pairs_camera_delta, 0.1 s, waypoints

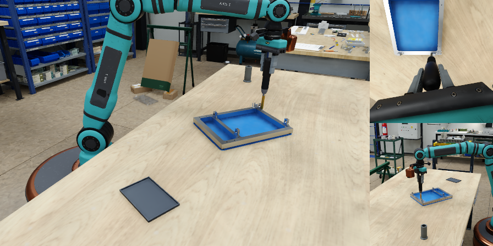R 333 -217 1145, -2 90 43, -59 -36 72, 35. Base. Camera 518, 0 -90 -44

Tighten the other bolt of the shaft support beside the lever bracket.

position x=+0 y=+2 z=+2 rotation rx=-0.1 ry=+0.1 rz=-0.1 grip=-35 | base forward=+0 left=+0 turn_left=+0.0
